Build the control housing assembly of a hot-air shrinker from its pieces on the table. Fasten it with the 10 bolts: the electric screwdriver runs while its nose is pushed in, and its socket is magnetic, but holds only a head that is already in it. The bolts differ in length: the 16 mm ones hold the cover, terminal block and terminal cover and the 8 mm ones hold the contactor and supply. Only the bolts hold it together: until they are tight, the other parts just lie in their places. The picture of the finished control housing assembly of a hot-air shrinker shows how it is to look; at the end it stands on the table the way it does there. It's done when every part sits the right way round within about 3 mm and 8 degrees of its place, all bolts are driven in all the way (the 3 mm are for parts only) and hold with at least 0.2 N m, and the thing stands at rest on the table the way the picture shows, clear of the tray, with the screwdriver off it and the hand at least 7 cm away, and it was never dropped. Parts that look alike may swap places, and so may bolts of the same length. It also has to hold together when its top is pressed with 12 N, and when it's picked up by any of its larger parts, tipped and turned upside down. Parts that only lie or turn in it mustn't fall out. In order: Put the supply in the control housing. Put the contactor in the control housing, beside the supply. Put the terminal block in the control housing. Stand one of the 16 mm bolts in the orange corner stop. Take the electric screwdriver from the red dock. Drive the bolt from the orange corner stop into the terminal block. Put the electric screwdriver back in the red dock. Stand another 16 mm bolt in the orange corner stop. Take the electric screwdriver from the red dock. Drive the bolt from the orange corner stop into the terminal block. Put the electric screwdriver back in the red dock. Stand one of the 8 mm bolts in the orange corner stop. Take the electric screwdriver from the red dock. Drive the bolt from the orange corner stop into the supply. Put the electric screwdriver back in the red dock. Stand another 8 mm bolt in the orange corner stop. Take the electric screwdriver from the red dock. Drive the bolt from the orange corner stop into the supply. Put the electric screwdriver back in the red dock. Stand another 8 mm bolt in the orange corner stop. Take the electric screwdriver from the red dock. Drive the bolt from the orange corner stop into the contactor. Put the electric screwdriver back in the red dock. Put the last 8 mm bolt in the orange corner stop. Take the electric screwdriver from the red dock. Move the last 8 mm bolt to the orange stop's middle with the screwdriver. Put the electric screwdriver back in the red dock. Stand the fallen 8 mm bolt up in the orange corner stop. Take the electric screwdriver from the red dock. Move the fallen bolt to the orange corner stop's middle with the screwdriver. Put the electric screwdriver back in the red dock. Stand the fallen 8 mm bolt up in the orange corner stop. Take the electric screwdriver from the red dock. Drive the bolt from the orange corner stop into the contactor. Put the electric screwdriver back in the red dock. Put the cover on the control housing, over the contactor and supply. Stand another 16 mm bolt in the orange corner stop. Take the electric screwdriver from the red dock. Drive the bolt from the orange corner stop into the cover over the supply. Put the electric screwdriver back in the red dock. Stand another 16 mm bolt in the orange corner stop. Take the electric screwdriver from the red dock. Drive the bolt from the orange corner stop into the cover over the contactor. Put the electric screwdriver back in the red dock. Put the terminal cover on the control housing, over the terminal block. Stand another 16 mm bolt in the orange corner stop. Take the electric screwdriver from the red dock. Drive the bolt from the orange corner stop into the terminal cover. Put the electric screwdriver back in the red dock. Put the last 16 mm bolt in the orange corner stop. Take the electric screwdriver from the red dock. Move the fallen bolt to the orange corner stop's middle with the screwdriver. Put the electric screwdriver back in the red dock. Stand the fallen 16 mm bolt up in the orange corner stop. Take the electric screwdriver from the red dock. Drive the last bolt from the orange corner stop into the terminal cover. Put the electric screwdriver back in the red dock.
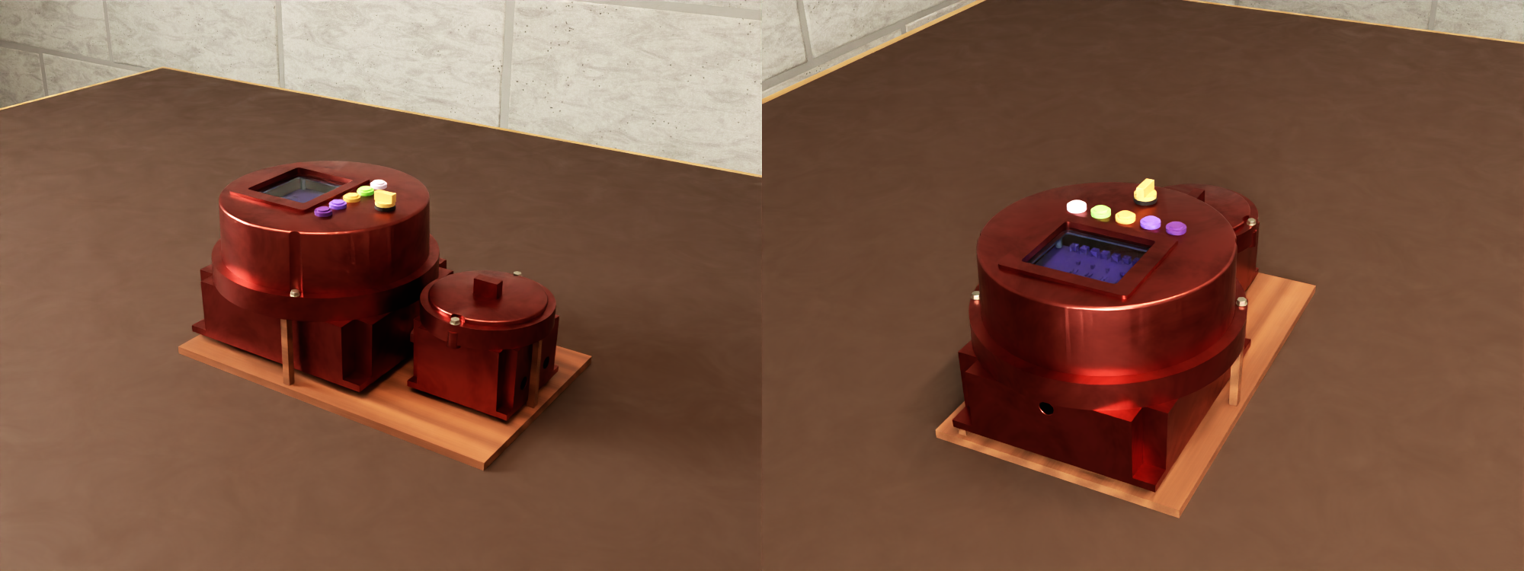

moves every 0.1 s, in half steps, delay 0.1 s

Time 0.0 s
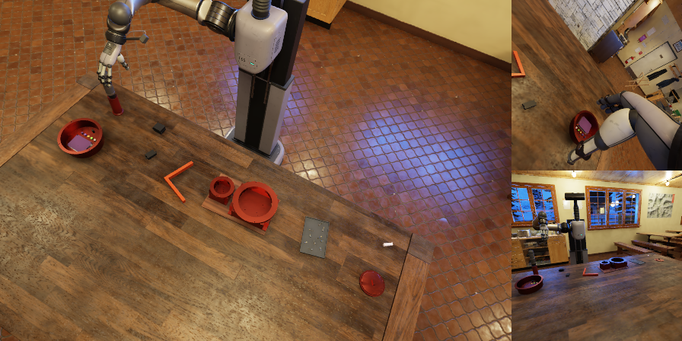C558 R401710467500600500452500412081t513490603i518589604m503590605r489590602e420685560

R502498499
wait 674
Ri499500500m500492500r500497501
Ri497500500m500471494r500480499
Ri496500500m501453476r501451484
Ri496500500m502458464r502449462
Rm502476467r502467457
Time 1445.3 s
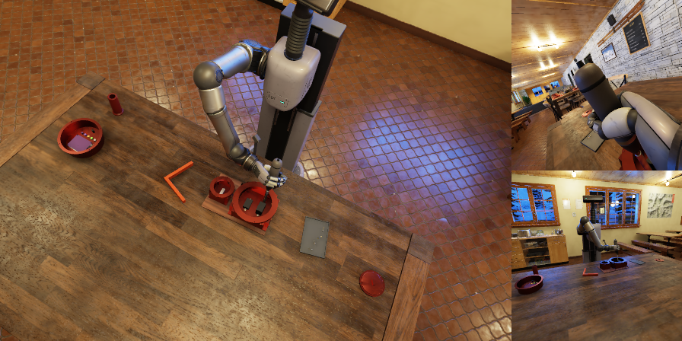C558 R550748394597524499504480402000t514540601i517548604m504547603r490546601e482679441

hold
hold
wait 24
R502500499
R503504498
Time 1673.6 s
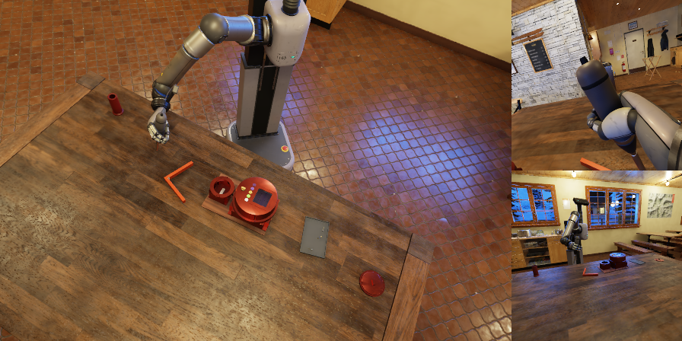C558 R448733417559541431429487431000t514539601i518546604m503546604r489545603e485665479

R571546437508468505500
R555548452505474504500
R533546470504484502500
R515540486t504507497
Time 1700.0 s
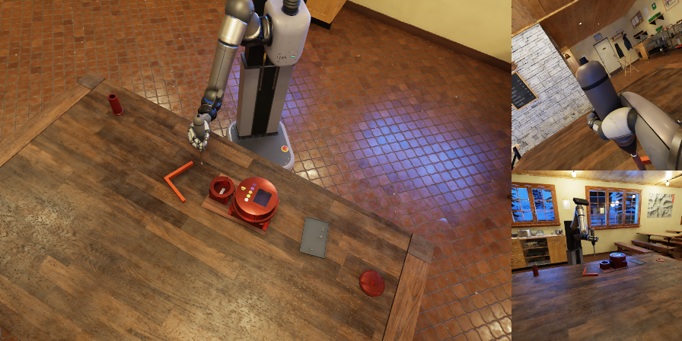C558 R483715403539513409408498461000t514540601i518546604m503546604r489544603e504649484

R626468509490514499500e598486517
R624478510492514498500
R622486511492514498500
R621504512490514499500
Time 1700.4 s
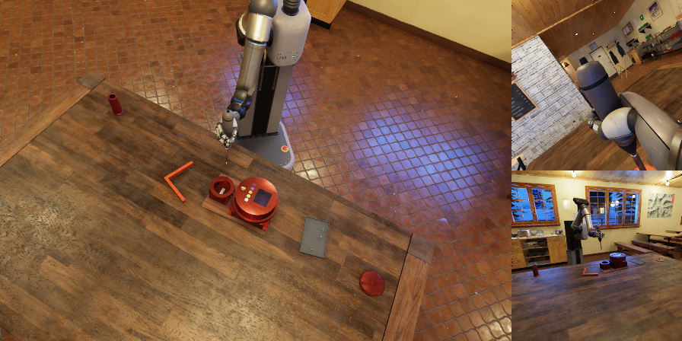C558 R505710404530507405405496469000t514540601i518546604m503546604r489544603e521646487

R618526512490514499500
R606544512492512498500e561546474
R591552510493510497500e537550465
R561548507496508498500
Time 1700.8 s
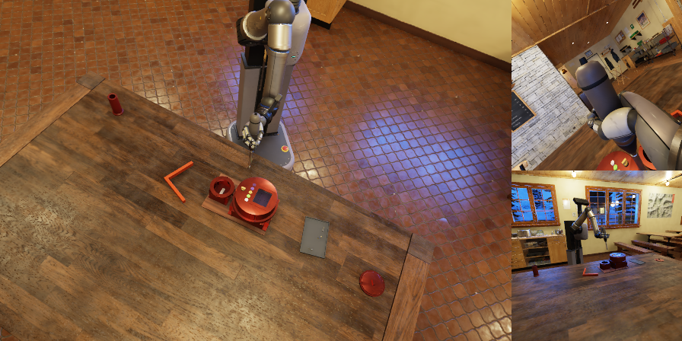C558 R525715405522501403403496478000t514540601i518546604m503546604r489544603e536651485

R534540502
R514524500
hold
hold
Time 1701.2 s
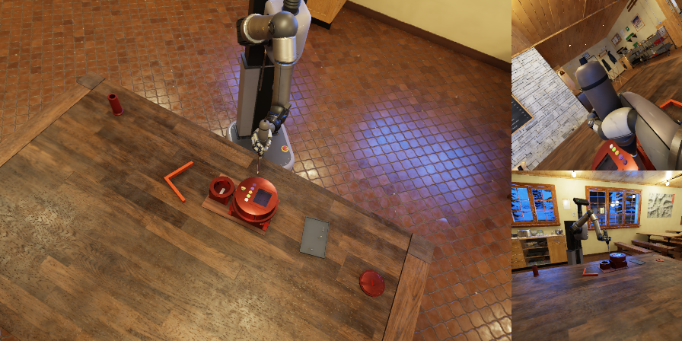C558 R531722405519499402402496481000t514540601i518546604m503546604r489544603e539658480

hold
R501498502
hold
hold
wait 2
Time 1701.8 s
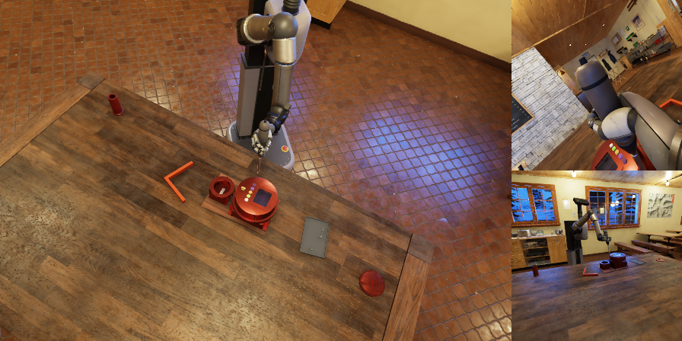C558 R531722405520499402402496480000t514540601i518546604m503546604r489544603e539658480

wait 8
Rr501499499
hold
hold
Rt504507498
hold
Rr500501500
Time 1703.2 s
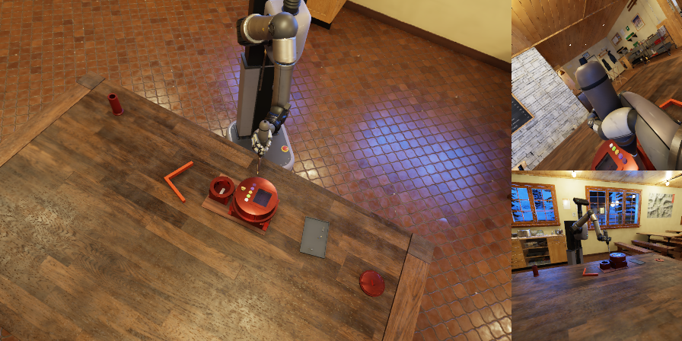C558 R531722405520499402402496480000t514540601i518546604m503546604r490544602e539658480

hold
Rt504508497
hold
hold
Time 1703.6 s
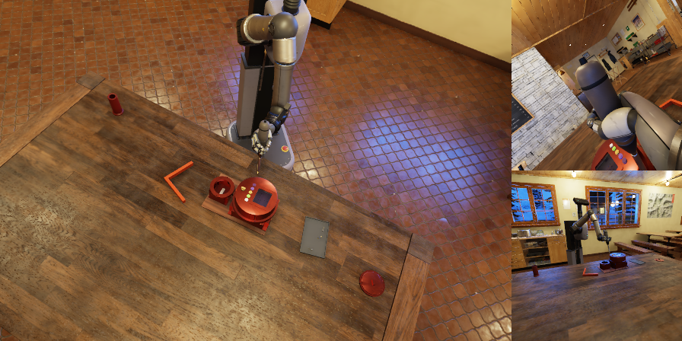C558 R531722405520499402402496480000t514539602i518546604m503546604r490545602e539658480

hold
Rt504507497r500499500
hold
hold
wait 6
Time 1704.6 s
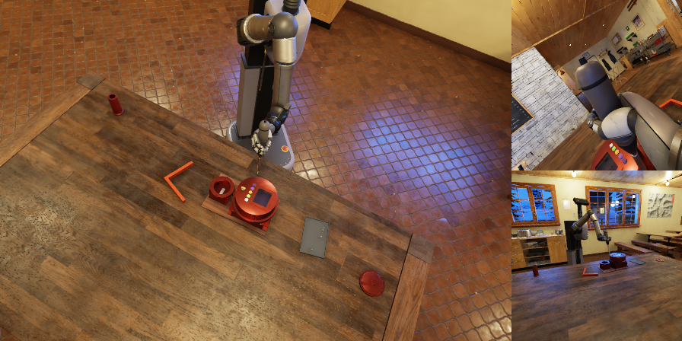C558 R531722405520499402402496480000t514539601i518546604m503546604r490544602e539658480

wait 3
Rr499500500
hold
R501502502
R503510501498500501500
R501522497t503508497
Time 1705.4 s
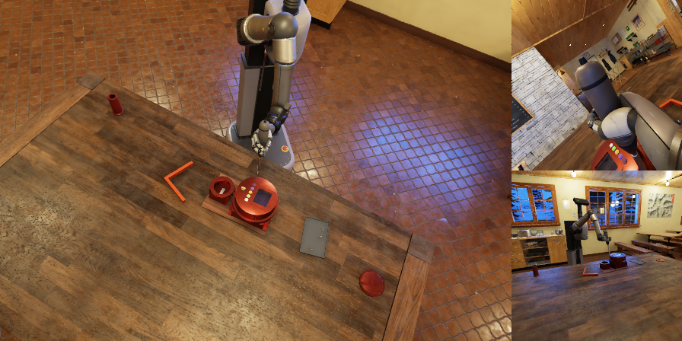C558 R531722405520499402402496480000t514539601i518546604m503546604r489544602e539658480

R501530494498500501500
R500532493498500501500
R501526494
R501516497
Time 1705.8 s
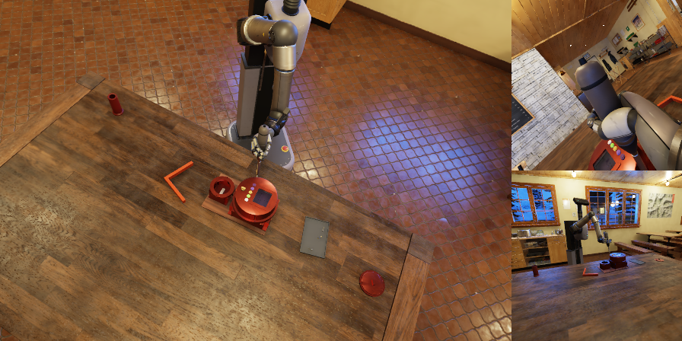C558 R531727403520498402402495480000t514540601i518546604m503546604r489544602e540663476

R501506502500500500500
hold
hold
hold
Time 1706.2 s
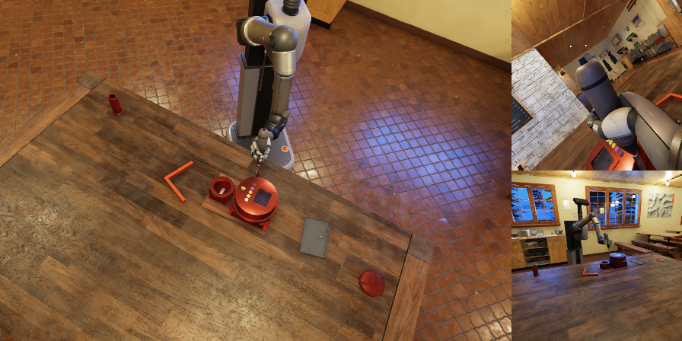C558 R531730403520497402402495480000t514540601i518546604m503546604r489544602e540666475

hold
hold
hold
hold
hold
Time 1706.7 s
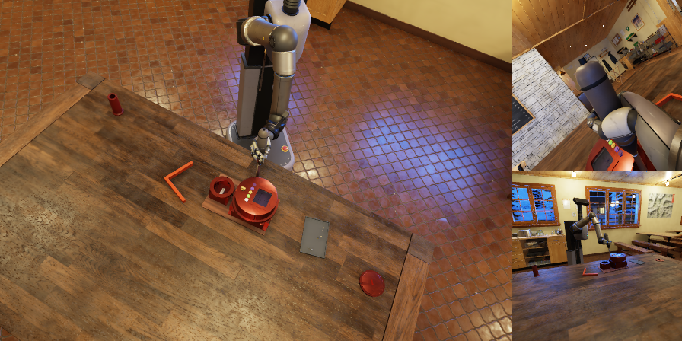C558 R531730403520497402402495480000t514540601i518546604m503546604r489544602e540666475

hold
Rt503508497
hold
hold
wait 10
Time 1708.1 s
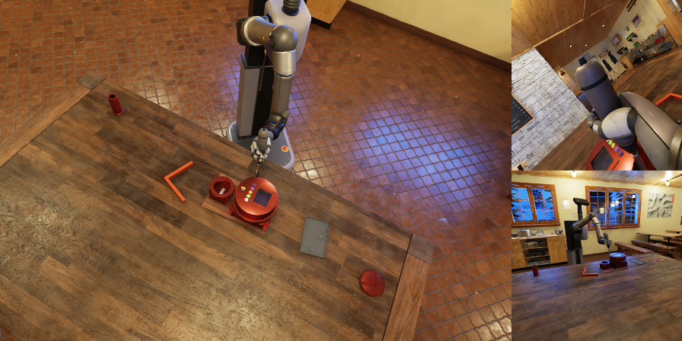C558 R531730403520497402402495480000t514540601i518546604m503546604r489544602e540666475

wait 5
Rt502508497
hold
R500498500500500500500
R498500497
R498500497t503508497
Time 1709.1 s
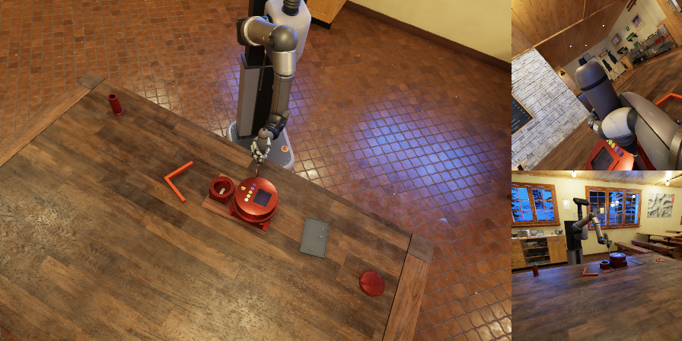C558 R531730403520497402402495480000t513540601i518546604m503546604r489544602e540666475

R499500498500500500500
hold
hold
hold
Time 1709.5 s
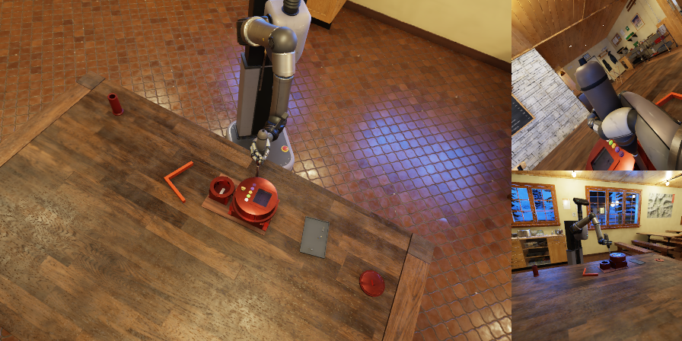C558 R530731402520496402402495480000t513540601i518546604m503546604r489544602e540667474

hold
hold
hold
hold
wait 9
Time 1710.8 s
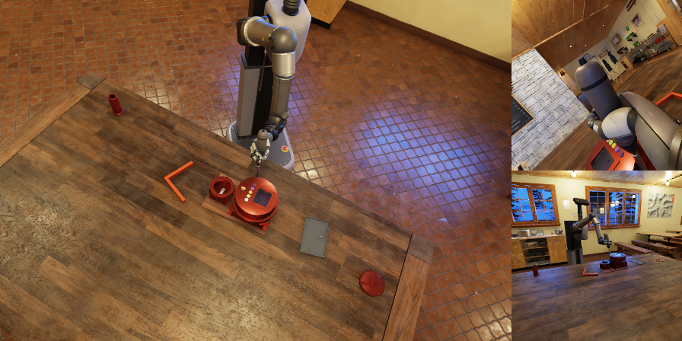C558 R530731402520496402402495480000t513540601i518546604m503546604r489544602e540667474

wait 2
R503498501
R503500501
hold
R501502502
hold
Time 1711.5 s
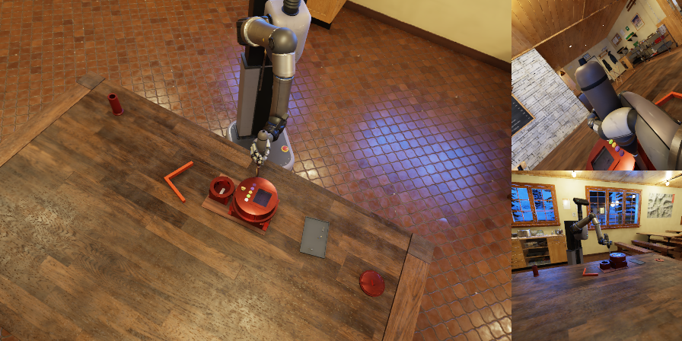C558 R531731402520496402402495480000t513540601i518546604m503546604r489544602e540667474

R501502502
R501496502
hold
hold
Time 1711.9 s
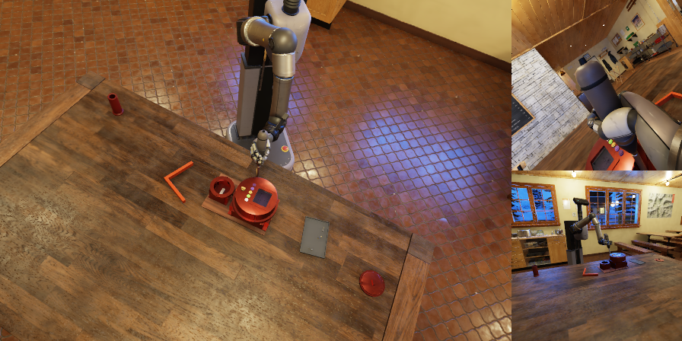C558 R531731402520497402402495480000t513540601i518546604m503546604r489544602e540668474

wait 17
R502494503
hold
R500494504
R500498504
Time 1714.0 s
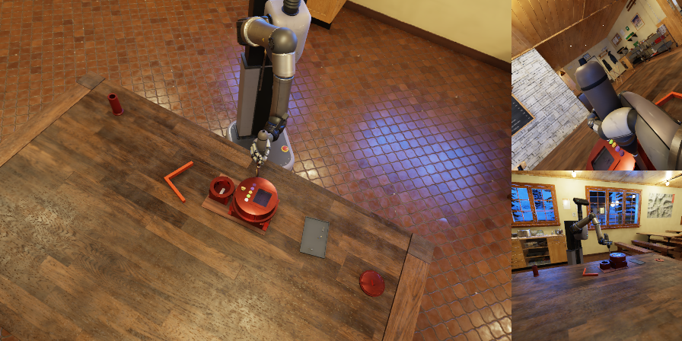C558 R531731402520496402402495480000t513540601i518546604m503546604r489544602e540667474

R500500504
R501502502
R501502502
hold
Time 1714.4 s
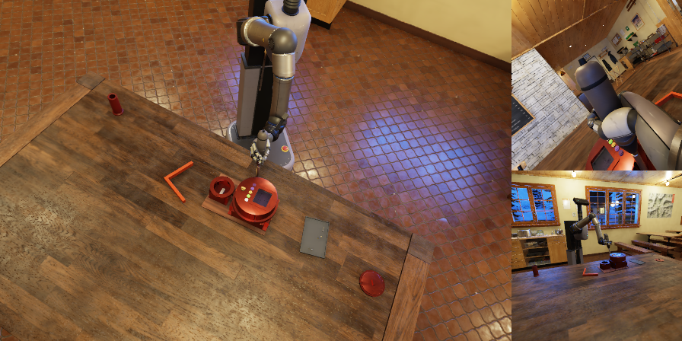C558 R531731402520496402402495480000t513540601i518546604m503546604r489544602e540668474

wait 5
Rt504509497
R501496502
R501496497504500500500t504509496
R499496494506500499500
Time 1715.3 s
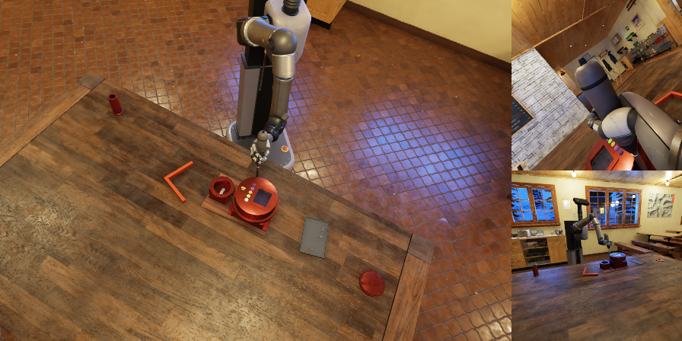C558 R531732402520496402402496480000t514540602i518546604m503546604r489544602e540668473

R498496489511500498500
R500496486512500500500
R501496483514500500500t503508497
R501496483516498499500
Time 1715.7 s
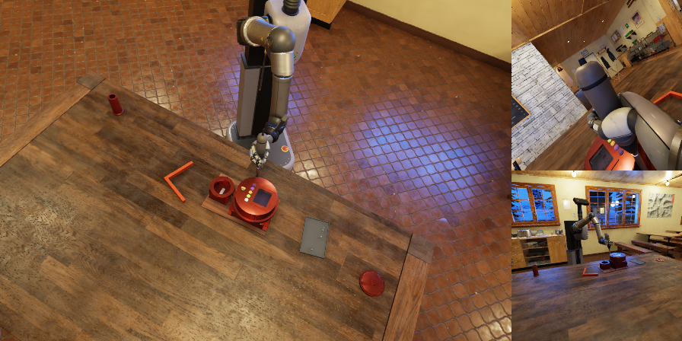C558 R530732399520502402402498480000t514540601i518547604m503546604r489544602e539667474

R501496483517498501500
R502498485517500501500
R502498485514500500500
R503498486512500500500
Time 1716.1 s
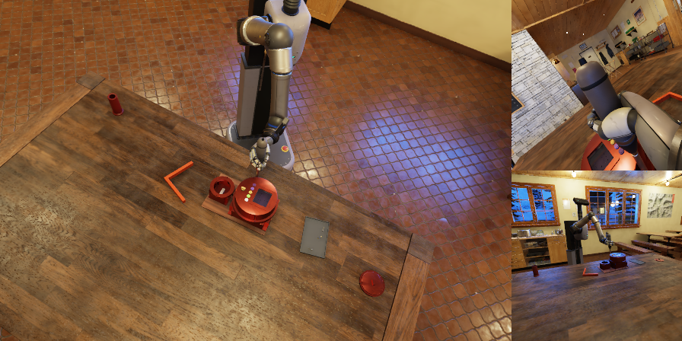C558 R530732396520512403402500480000t514540601i518546604m503546604r489544602e537664474

R500498493
R499498498
R499498503503500501500
hold
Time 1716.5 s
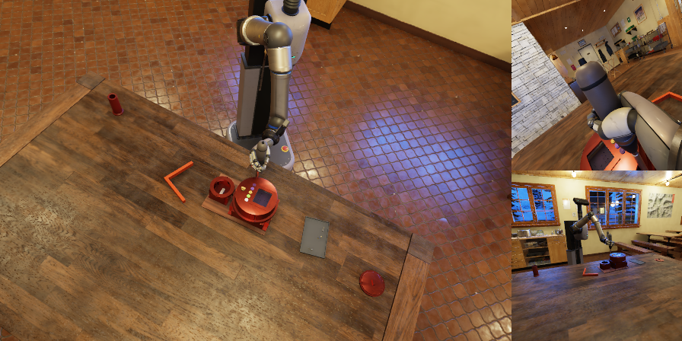C558 R530733394520515403402501480000t514540601i518546604m503546604r489544602e536664474

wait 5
R501498502t504516492i499487494m501498499r501499500
R501502502t505523485i498482491m501495497r501497499
R501506502t506523485i498482490
R502508503i497481490m500495498
R502508503t506520488
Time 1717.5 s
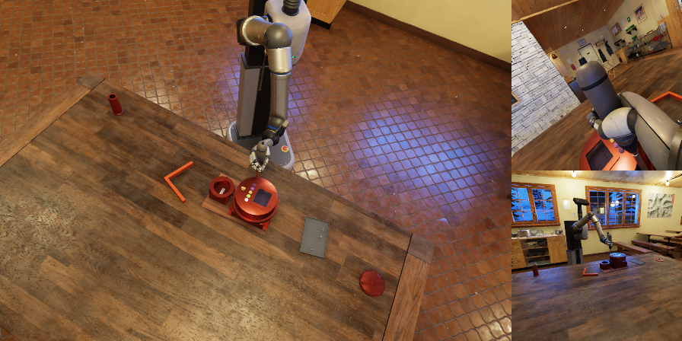C558 R530734394520516403402501480000t513544599i519545604m504544603r490543602e535664474

R502508503r500499500
hold
hold
R501506502
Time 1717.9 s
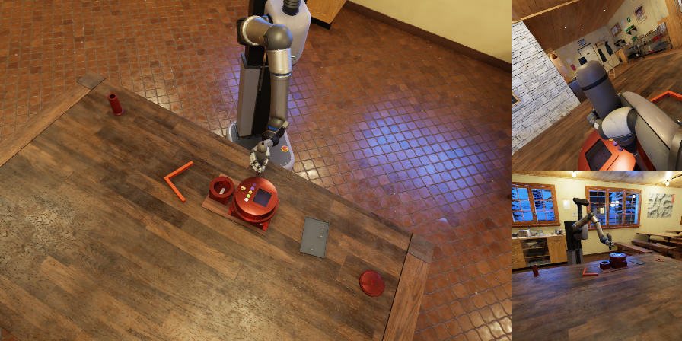C558 R530735394520516403402500480000t513543600i518545604m504544603r490543602e536665473

hold
R501506502
hold
R501506502
